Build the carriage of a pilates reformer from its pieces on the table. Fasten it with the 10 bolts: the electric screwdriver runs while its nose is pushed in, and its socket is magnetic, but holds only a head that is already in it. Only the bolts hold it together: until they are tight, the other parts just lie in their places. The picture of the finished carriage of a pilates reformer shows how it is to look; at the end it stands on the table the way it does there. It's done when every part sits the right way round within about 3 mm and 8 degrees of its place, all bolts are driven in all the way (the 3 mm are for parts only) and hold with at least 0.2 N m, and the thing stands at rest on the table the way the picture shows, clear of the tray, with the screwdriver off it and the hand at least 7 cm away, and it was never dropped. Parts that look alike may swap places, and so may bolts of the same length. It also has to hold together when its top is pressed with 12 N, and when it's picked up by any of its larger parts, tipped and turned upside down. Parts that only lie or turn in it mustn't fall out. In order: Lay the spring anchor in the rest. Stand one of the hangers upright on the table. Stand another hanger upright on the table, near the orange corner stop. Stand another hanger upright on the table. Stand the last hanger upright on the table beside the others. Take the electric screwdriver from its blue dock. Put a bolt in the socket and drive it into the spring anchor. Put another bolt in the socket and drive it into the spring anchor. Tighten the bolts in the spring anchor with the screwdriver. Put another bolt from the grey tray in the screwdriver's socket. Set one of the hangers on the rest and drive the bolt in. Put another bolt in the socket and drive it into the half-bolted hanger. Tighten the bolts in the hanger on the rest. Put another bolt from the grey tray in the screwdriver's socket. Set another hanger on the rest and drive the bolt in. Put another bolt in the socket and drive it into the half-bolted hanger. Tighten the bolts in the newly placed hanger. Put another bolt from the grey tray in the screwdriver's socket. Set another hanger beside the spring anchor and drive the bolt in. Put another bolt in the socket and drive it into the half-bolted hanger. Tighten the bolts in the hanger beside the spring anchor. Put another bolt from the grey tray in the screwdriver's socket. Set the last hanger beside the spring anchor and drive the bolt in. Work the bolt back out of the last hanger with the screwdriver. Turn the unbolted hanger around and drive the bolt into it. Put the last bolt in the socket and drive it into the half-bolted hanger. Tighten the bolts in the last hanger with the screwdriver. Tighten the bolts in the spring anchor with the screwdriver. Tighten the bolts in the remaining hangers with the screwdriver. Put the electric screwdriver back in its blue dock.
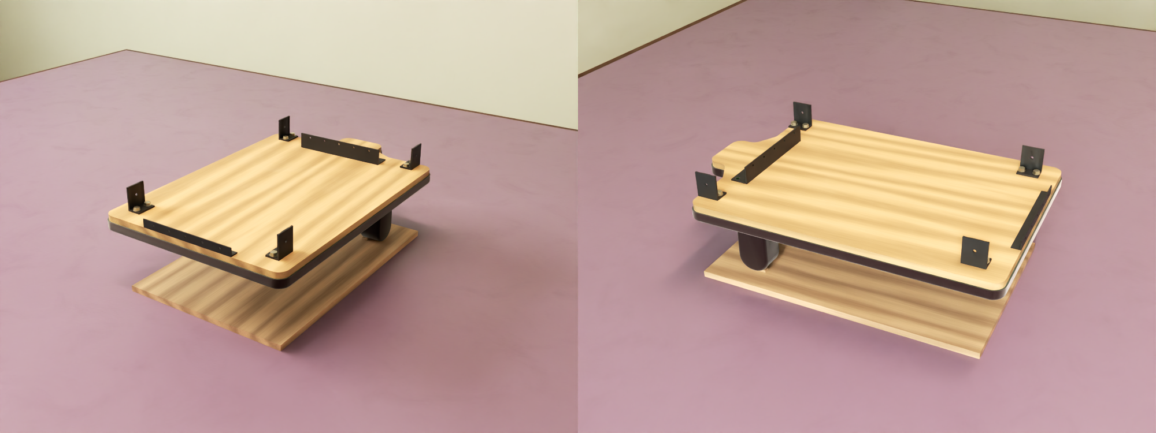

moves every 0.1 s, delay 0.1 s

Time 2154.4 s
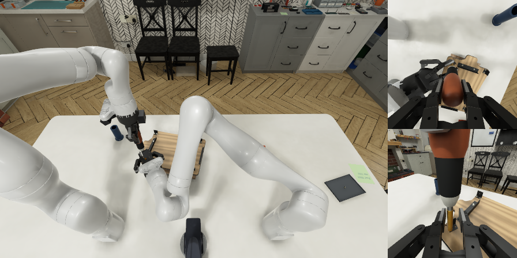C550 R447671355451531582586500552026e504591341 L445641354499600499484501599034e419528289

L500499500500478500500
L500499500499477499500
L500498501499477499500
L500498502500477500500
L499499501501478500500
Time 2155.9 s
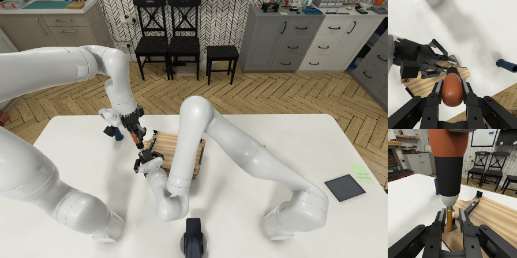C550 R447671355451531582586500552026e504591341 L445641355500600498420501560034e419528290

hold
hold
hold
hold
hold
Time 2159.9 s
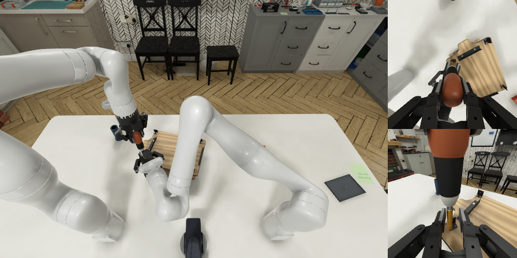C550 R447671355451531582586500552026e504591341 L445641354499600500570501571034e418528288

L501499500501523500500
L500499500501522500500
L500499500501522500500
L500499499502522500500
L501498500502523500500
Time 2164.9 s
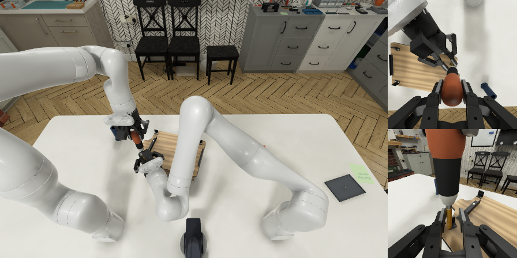C550 R447671355451531582586500552026e504591341 L445641355500600498400500503034e418528290

hold
hold
hold
hold
hold
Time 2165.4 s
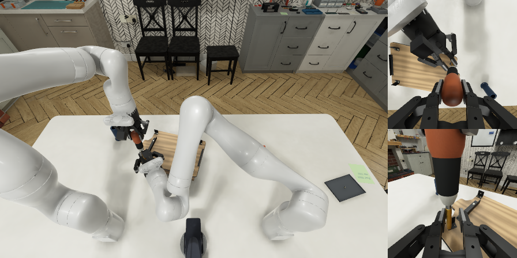C550 R447671355451531582586500552026e504591341 L445641355500600499400500503034e418528289

hold
hold
hold
hold
hold
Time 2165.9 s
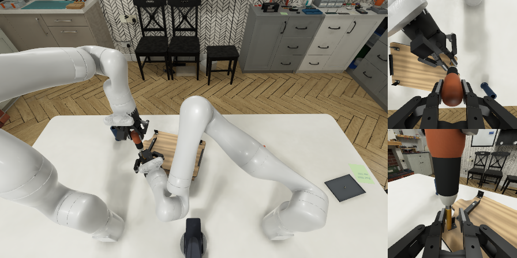C550 R447671355451531582586500552026e504591341 L445641355500600499400500503034e418528290

hold
hold
hold
hold
hold
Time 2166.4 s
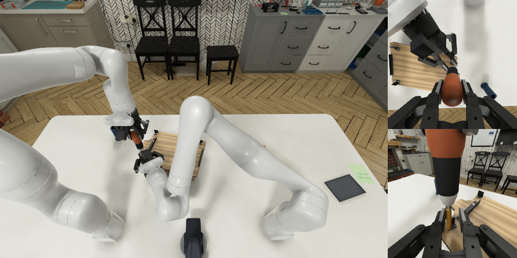C550 R447671355451531582586500552026e504591341 L445641355500600499400500503034e418528290

hold
hold
hold
hold
hold
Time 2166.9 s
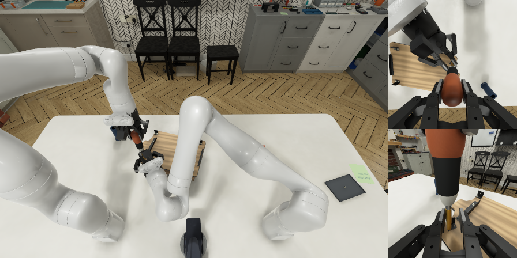C550 R447671355451531582586500552026e504591341 L445641355500600499400500503034e418528289

hold
hold
hold
hold
hold
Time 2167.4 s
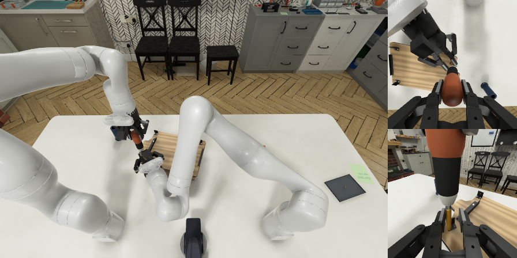C550 R447671355451531582586500552026e504591341 L445641355500600499400500503034e418528290

hold
hold
hold
hold
hold
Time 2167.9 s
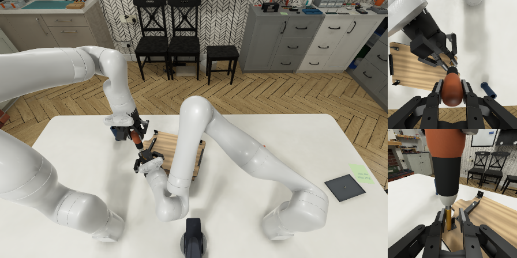C550 R447671355451531582586500552026e504591341 L445641355500600499400500503034e418528289

hold
hold
hold
hold
hold
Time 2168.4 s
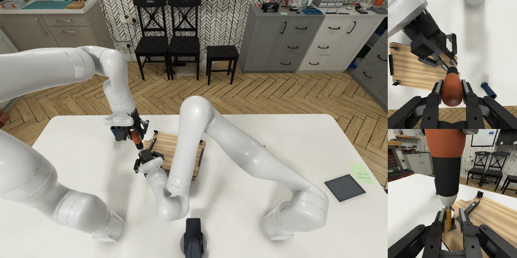C550 R447671355451531582586500552026e504591341 L445641355500600499400500503034e418528289

hold
hold
hold
hold
hold
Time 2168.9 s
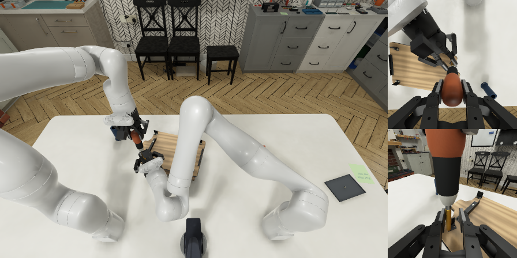C550 R447671355451531582586500552026e504591341 L445641355500600499400500503034e418528289

hold
hold
hold
hold
hold
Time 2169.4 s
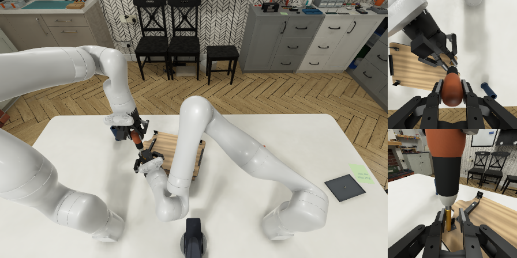C550 R447671355451531582586500552026e504591341 L445641355500600498400500503034e418528290

hold
hold
L501499501500500500500
hold
hold
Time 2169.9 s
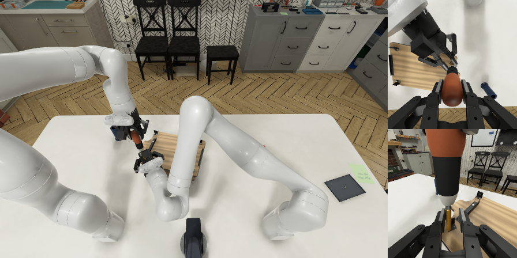C550 R447671355451531582586500552026e504591341 L445641356500600499400500503034e418528290

hold
hold
hold
L500499500
hold
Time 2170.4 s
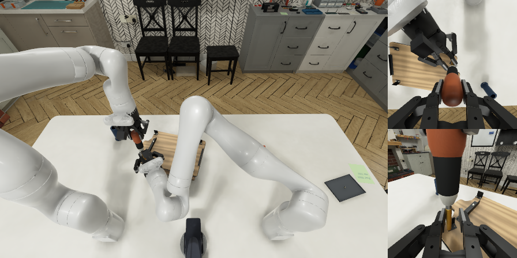C550 R447671355451531582586500552026e504591341 L445641355500600499400500503034e418528289

hold
hold
hold
hold
hold
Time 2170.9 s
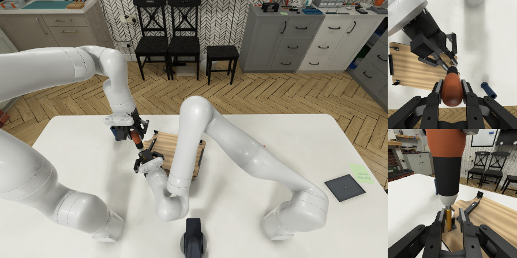C550 R447671355451531582586500552026e504591341 L445641355500600499400500503034e418528289

hold
hold
hold
L500499500500496500500
L500499500500490500500
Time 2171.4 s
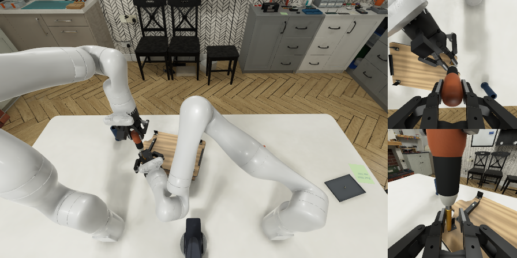C550 R447671355451531582586500552026e504591341 L445641355500600499400500503034e418528290

L500499500500484500500
L500499500500480500500
L500499500500478499500
L499499500500478499500
L500499501500478499500
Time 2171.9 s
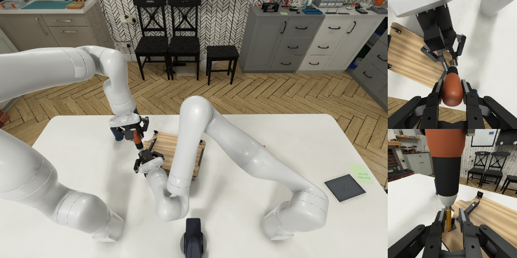C550 R447671355451531582586500552026e504591341 L445641356500600499405500470034e418528289

L500499500500477499500
L500499500500478499500
L500499500500478498500
L500499500500478498500
L500498500500478498500
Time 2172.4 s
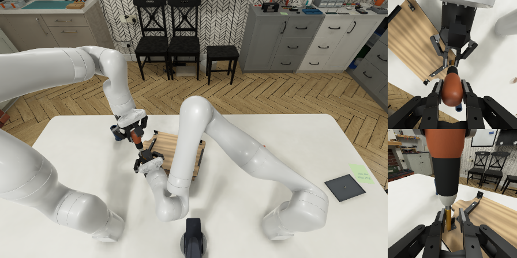C550 R447671355451531582586500552026e504591341 L445641356500600499425499434034e418528289

L499498500500478498500
L500498500500478499500
L500498500501478498500
L500498500500478498500
L500498500500478499500
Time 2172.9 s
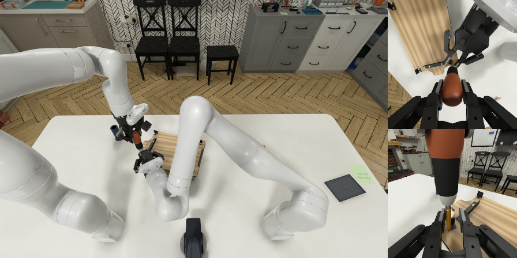C550 R446671355451531582586500552026e504591341 L444641356500600500458500409034e418528289

L500498500501478498500
L500498499501478498500
L500498500501478498500
L500497500500478498500
L500497500501478499500
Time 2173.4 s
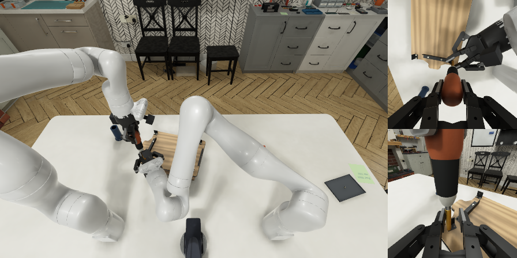C550 R446671354451531582586500552026e504591341 L444641356500600500498500400034e418528289

L500497500500478499500
L500497499501478498500
L500498500501478498500
L500497500501478499500
L500497500501478499500
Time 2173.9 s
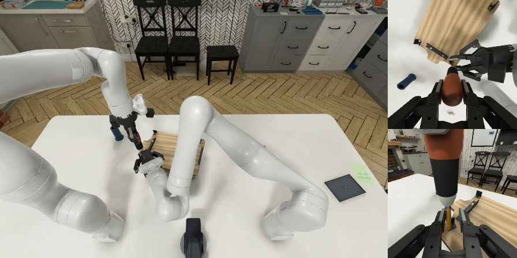C550 R446671354451531581586500552026e504591341 L443641356500600500539500408034e418528288

L500497499501478499500
L500497500500478499500
L500497500501478499500
L500498500501478499500
L500498499501478499500
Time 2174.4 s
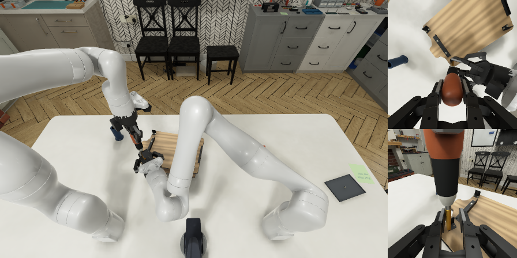C550 R446671354451531582586500552026e504591341 L443641356500600500573501431034e418528288

L500497499501478499500
L500497499501478499500
L500498500501478499500
L500498500500478499500
L500498499501478500500
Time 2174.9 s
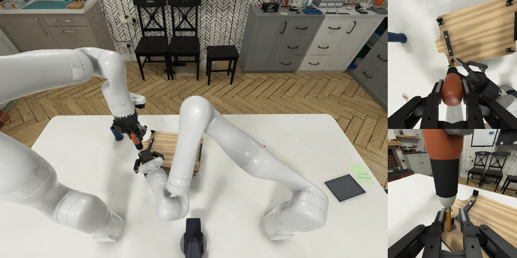C550 R446671354451531582586500552026e504591341 L443641355499600500594501467034e418528288

L500498499501478499500
L500498500500478499500
L500497500500478499500
L501497499501478499500
L501497499501478499500
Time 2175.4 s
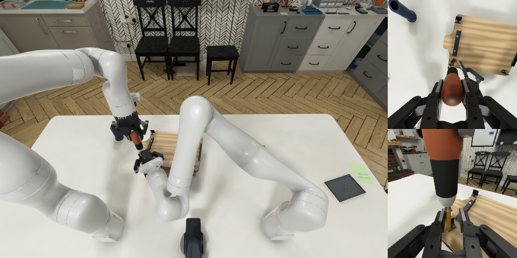C550 R446671354451531582586500552026e504591341 L443641355499600500600501503034e418528288

L501497500501478499500
L501497500501478499500
L501497500501478499500
L501498500501478499500
L500498500501478499500
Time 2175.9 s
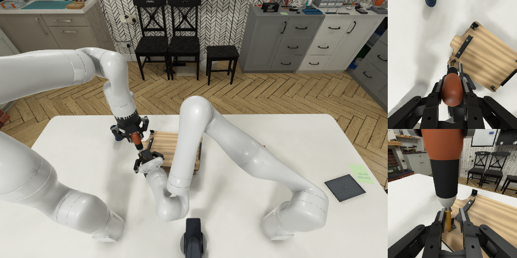C550 R446671355451531582586500552026e504591341 L443641354498600500588502547034e418528288

L500497500501479499500
L500497501500479499500
L500497501501478499500
L501497501501477499500
L501497500501478499500
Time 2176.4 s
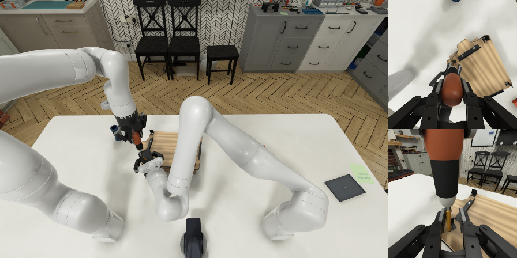C550 R446671355451531582586500552026e504591341 L443641354498600499562502579034e418528289

L501497500501478499500
L501498500501478499500
L501498500501478499500
L500497501501478499500
L500497501500478499500
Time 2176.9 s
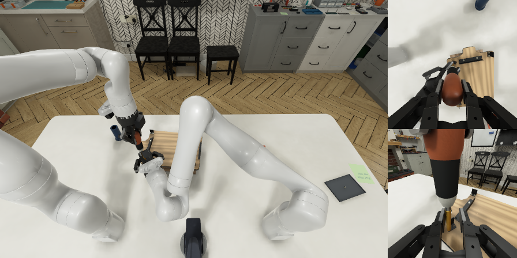C550 R447671355451531582586500552026e504591341 L444641354498600499525501597034e418528289

L500498501501478499500
L501498500501479499500
L501498501501478499500
L501498501501478499500
L501498501501478499500
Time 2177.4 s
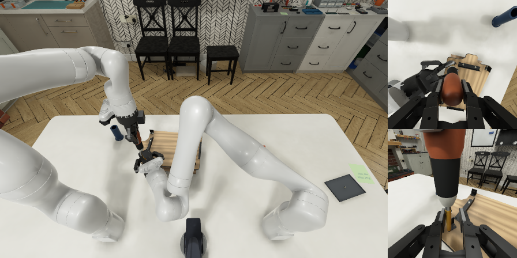C550 R447671355451531582586500552026e504591341 L444641354499600499488501599034e418528289

L500498500500478499500
L500498501501478500500
L500498501501478500500
L501498501501478500500
L501498500501478500500
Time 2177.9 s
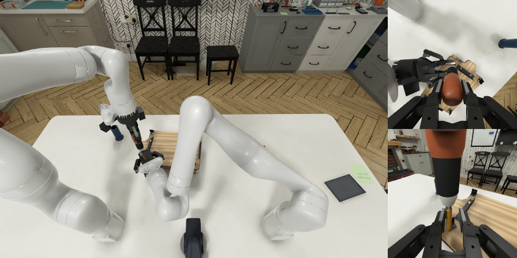C550 R447671355451531582586500552026e504591341 L445641354499600498445501584034e419528289

L501498500500479499500
L501499500500482499500
L500499501501485499500
L501498501501491500500
L501498501500496500500
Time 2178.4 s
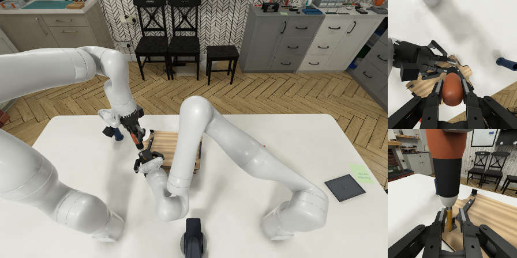C550 R447671355451531582586500552026e504591341 L445641355500600499421500561034e418528289

L501498500
hold
hold
hold
hold
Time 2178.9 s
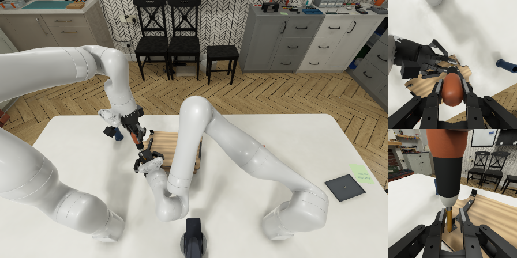C550 R447671355451531582586500552026e504591341 L445641355500600498420501559034e419528290

hold
hold
hold
hold
hold
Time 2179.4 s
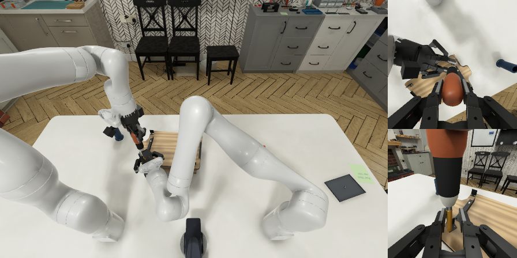C550 R447671355451531582586500552026e504591341 L445641355500600499420501559034e419528289

hold
hold
hold
hold
hold
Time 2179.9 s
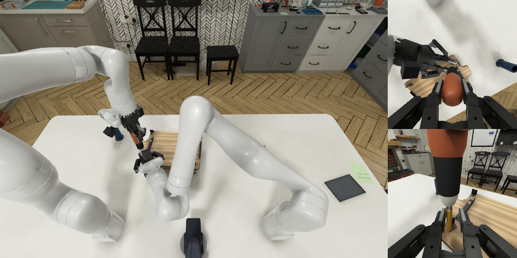C550 R447671355451531582586500552026e504591341 L445641355500600499420500560034e419528289

hold
hold
hold
hold
hold
